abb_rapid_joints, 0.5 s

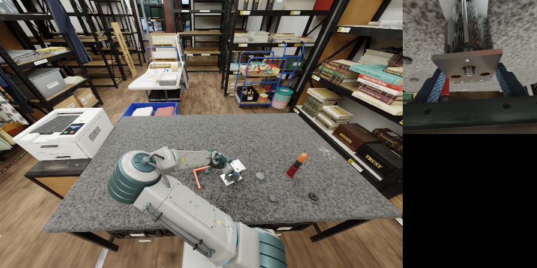R joints -75 59 -68 133 38 16 52, 467 -9 116, 30 -60 -74, 90 44 1, 75. Torso joints 507. Base. Camera 8 153 766, 75 2 -66, 3 -100 0
MoveAbsJ [-75.3,58.8,-67.9,133.0,38.3,16.0,51.7], vmax, fine, tool0;
g_MoveTo 75.0;
Set_torso [506.6];
Set_base [0.0,0.0,0.0];

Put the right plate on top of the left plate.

MoveAbsJ [-75.1,59.3,-67.3,132.9,38.6,15.7,51.9], vmax, fine, tool0;
g_MoveTo 64.6;
